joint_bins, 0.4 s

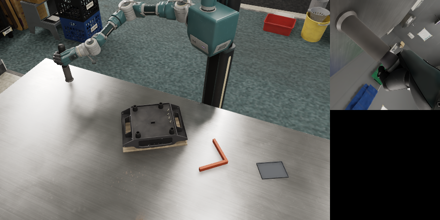R joints 73 60 -89 81 -4 -44 2, 714 -474 137, 49 -86 -10, 83 50 -23, 0, tips 33 56 109, 21 38 78, 5 39 79, -10 35 76, -24 34 74. Torso joints 597. Base. Camera 1004 899 1010, -43 -56 -71, -80 60 1

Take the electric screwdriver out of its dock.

128 128 128 129 128 128 128 0 129 130 124 128 130 125 128 129 122 128 130 124 128 131 123 128 128 128 128
